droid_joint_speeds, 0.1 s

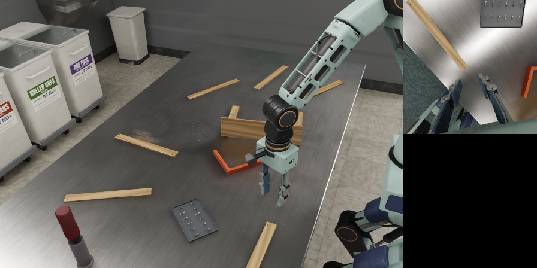R joints -14 24 25 117 -15 42 -19, 376 241 113, 0 -1 -100, 93 -38 0, 47. Torso joints 302. Base. Camera 194 940 859, 40 -70 -59, -89 -46 -6

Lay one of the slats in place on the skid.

[-0.46, 0.49, 0.02, -0.42, -0.34, 0.01, 0.03, 0.66, 0.000, 0.000, 0.000, 0.00]
